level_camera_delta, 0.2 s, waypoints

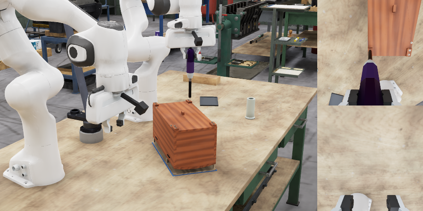R -128 457 1205, 0 100 0, -52 0 -86, 43. L 124 385 1789, 1 100 -5, -97 0 -26, 28. Camera 757, 0 32 95, 100 1 0

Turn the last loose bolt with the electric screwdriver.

R500500500 L500499500500500500490
